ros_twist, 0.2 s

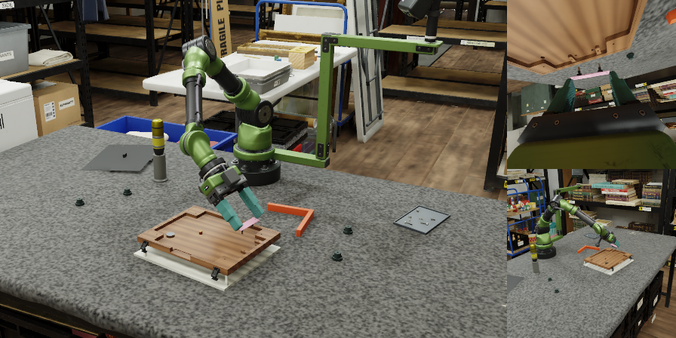R 482 220 111, 15 72 -68, -96 25 6, 64. Camera 1615 794 731, -84 -41 -36, -44 90 1

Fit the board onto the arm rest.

twist: {linear: {x: 0.029, y: 0.050, z: -0.054}, angular: {x: 0.11, y: -0.25, z: 0.39}}
gripper: {position: 0.054}
